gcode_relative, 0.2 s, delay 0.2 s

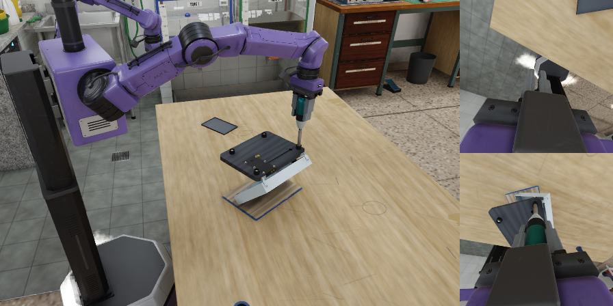R 611 -428 300, -8 -2 -100, 17 -98 0, 35. L 399 301 263, 0 0 -100, 0 -100 0, 10. Base. Camera -98 -1206 827, 42 73 -55, 86 -51 -1

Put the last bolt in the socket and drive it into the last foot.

T1 G91 G1 X0.0 Y0.0 Z-0.4 A0.0 B0.0 C0.0 S0.6
